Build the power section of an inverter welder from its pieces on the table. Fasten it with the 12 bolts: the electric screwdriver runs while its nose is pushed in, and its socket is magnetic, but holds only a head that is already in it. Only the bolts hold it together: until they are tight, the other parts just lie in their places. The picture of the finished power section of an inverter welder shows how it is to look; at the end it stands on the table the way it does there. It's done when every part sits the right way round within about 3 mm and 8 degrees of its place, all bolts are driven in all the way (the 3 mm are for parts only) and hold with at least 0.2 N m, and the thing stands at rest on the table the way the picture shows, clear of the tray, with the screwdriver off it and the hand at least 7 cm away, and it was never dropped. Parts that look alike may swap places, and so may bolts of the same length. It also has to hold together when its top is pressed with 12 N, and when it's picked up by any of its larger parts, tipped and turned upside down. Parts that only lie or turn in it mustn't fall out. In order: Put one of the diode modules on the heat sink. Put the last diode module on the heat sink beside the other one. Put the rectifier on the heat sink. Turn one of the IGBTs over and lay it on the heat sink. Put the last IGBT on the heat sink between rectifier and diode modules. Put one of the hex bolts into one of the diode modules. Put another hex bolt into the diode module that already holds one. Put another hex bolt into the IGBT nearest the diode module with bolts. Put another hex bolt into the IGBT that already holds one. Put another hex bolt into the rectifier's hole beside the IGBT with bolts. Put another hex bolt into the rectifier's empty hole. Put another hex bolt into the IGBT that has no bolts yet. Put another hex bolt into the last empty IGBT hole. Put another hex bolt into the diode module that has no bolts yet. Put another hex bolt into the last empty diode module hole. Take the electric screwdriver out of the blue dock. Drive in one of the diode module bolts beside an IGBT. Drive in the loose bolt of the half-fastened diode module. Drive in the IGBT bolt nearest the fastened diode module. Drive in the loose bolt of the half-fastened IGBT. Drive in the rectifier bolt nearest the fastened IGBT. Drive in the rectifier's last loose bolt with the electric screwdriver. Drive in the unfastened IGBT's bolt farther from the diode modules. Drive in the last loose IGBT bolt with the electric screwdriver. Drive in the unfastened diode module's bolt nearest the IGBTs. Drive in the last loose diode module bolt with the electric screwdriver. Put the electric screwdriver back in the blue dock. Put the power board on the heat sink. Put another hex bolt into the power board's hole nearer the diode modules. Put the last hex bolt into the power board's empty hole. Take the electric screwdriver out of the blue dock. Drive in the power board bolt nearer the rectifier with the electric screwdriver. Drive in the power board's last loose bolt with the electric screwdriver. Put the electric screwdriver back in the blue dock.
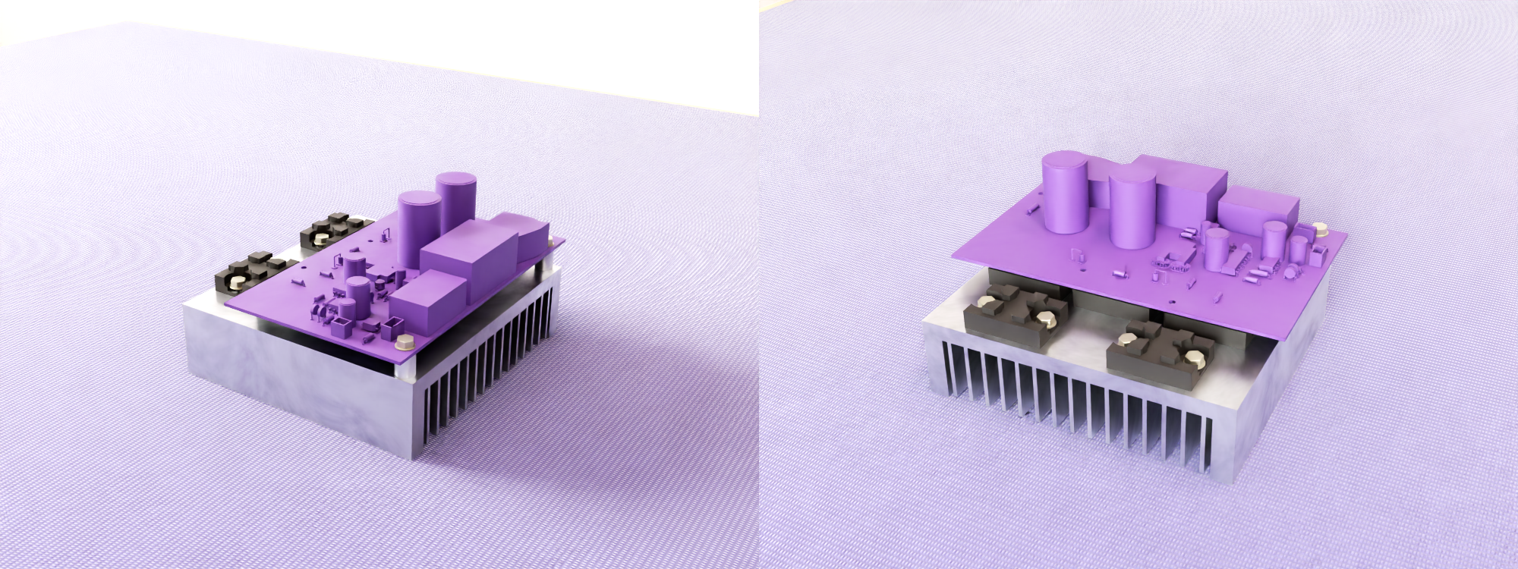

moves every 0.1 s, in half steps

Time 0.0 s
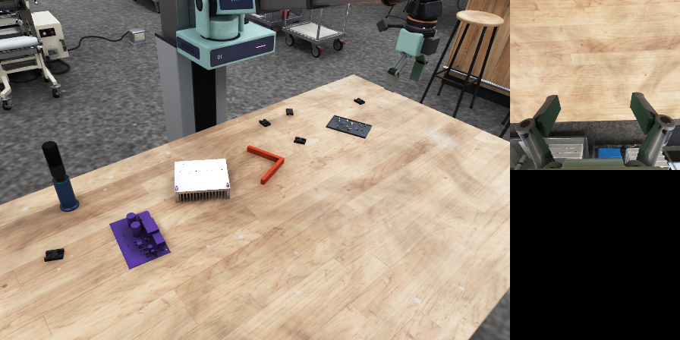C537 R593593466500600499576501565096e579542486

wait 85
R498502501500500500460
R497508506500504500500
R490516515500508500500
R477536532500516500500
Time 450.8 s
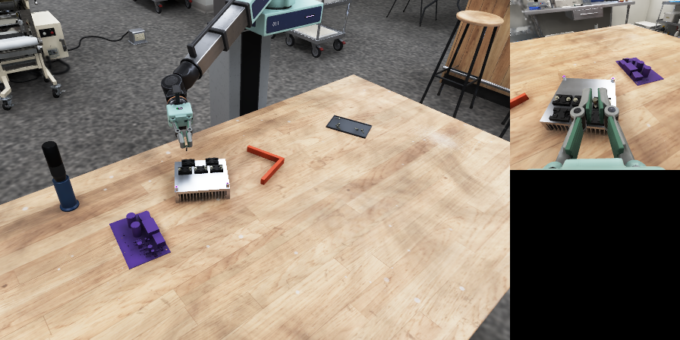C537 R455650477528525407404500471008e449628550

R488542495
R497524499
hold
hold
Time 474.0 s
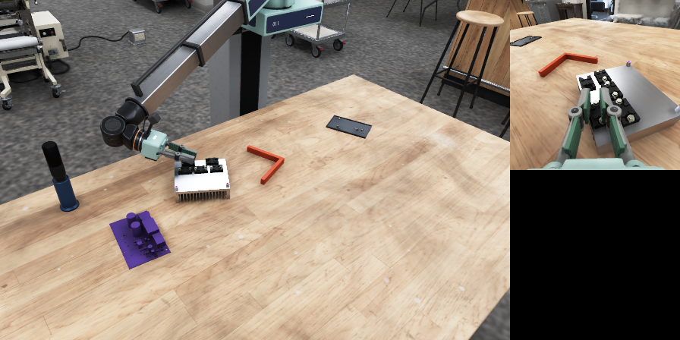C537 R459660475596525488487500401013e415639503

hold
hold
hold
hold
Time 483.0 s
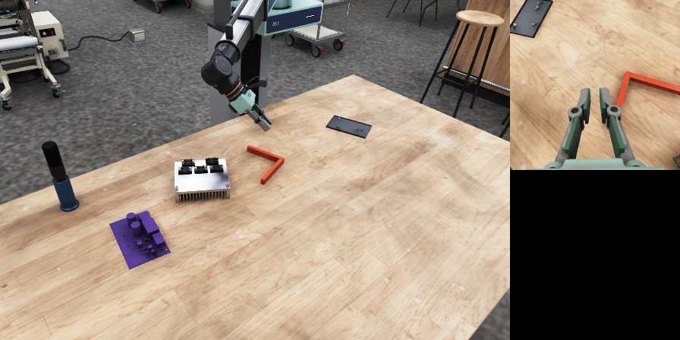C537 R514652514568573495487506401013e480606540

R617498585509498532500
R616496584510498534500
R618494583508498535500
R621496583508498535500
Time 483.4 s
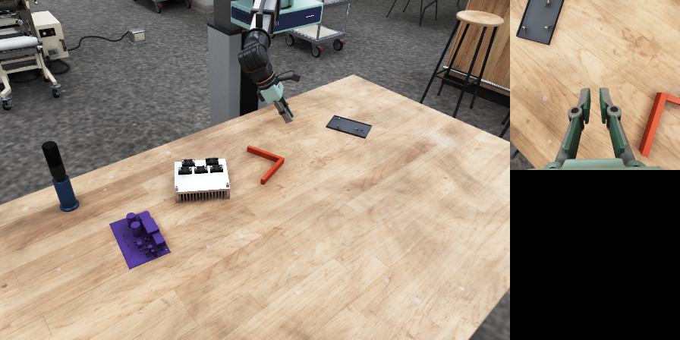C537 R535652528552586500486508401013e504600551

R621500583510498534500
R622504585509498532500
R619504584509498532500
R619502584509496532500
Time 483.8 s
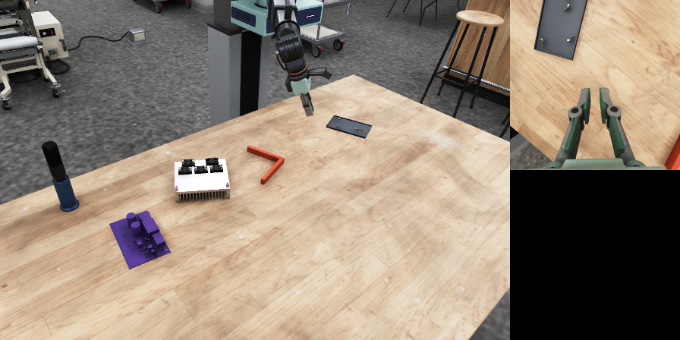C537 R553652542535593505485510402013e528596562

R617500585510496534500
R615500586510496534500
R614500585510496534500
R613502583509496532500
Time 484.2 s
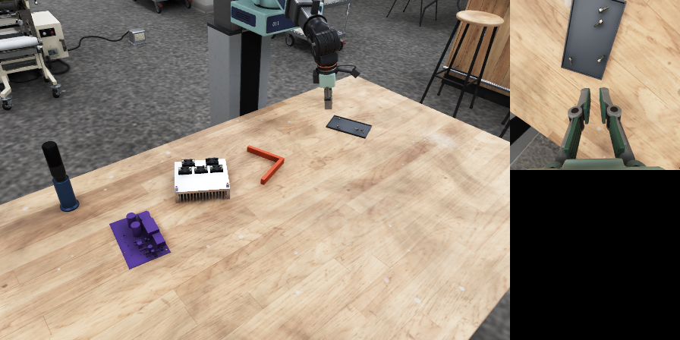C537 R572652555517598510485513402013e551593572

R604514574508496530500
R590534566508496526500
R567552549506498519500
R544566533
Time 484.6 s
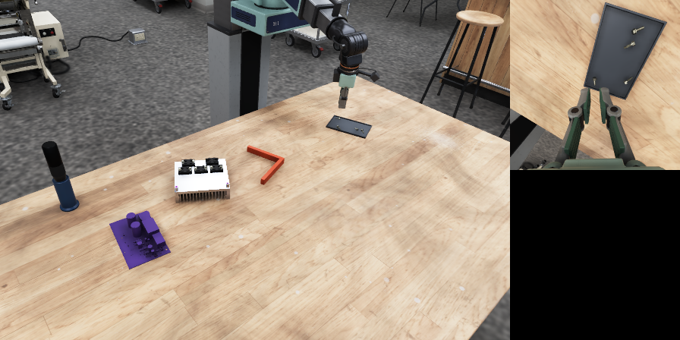C537 R584656564504599513485514402013e571596579

R523566517501500506500
R509554508
R503538505
R501520502
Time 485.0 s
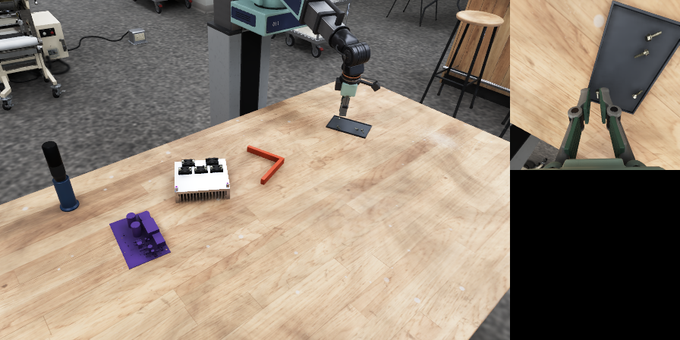C537 R587666567502599514485514402013e575603580

hold
hold
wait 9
R500502500501500502500
R499504498499500503500
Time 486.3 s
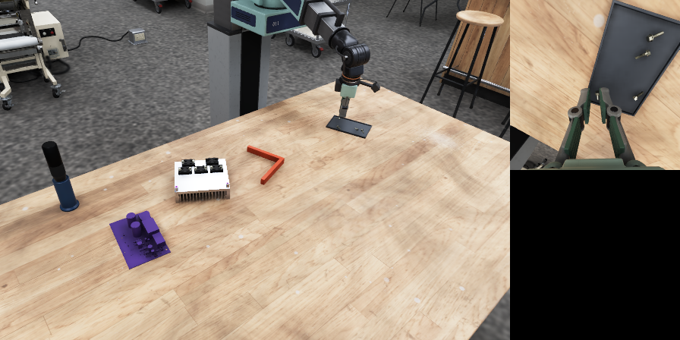C537 R587667567502599514485514402013e575604580

R499508498498500504500
R499510498
R499512498
R500512500
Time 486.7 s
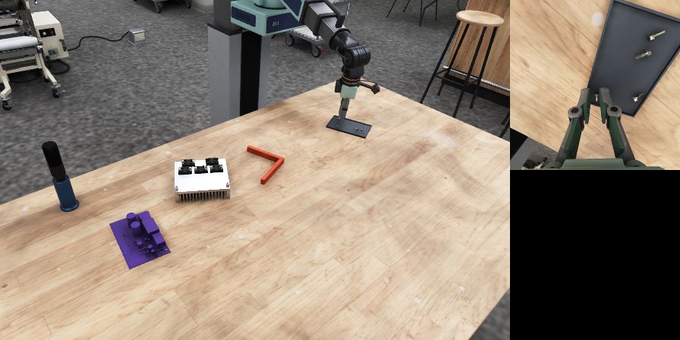C537 R587668567500599513485513402013e576605580

R500514500
R500514500
R500516500
R500516500
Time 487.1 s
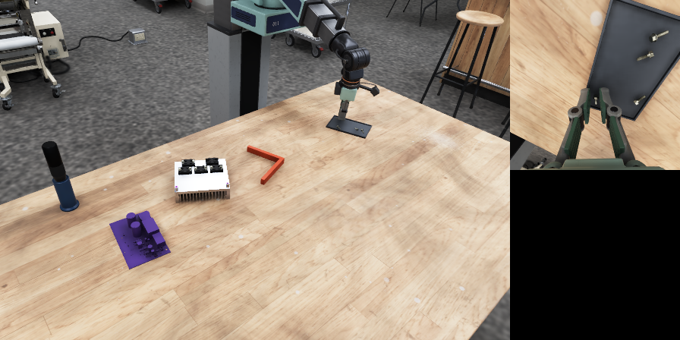C537 R587670566500599513485513402013e576607580

R500516500
R500516500
R500500500
hold
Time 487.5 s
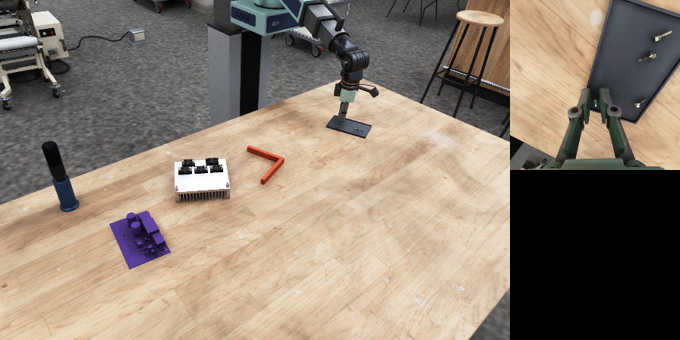C537 R587671567500599513485513402013e576608580

hold
hold
hold
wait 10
R500500500500500500487
